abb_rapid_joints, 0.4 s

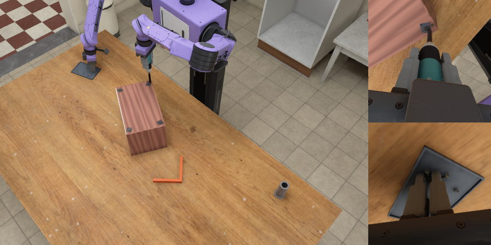R joints 112 79 31 110 -94 -57 81, 408 -421 777, 13 -6 -99, 46 89 1, 9. L joints 122 28 81 125 -34 -96 53, 318 25 1073, 0 0 -100, -93 -38 0, 31. Torso joints 772. Base. Camera 929 951 2122, -39 -44 -81, -74 67 0
T_ROB_R: MoveAbsJ [111.7,78.9,30.5,110.5,-94.3,-57.5,81.0], vmax, fine, tool0;
T_ROB_R: g_MoveTo 9.1;
T_ROB_L: MoveAbsJ [122.5,28.1,80.5,124.5,-33.6,-95.7,52.7], vmax, fine, tool0;
T_ROB_L: g_MoveTo 31.0;
Set_torso [771.6];
Set_base [0.0,0.0,0.0];

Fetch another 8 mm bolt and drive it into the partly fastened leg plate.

T_ROB_R: MoveAbsJ [111.6,78.9,30.5,110.4,-94.3,-57.4,80.9], vmax, fine, tool0;
T_ROB_R: g_MoveTo 0.0;
T_ROB_L: MoveAbsJ [122.6,28.1,80.6,124.5,-33.5,-95.7,52.8], vmax, fine, tool0;
T_ROB_L: g_MoveTo 0.0;
Set_base [0.2,0.0,0.0];
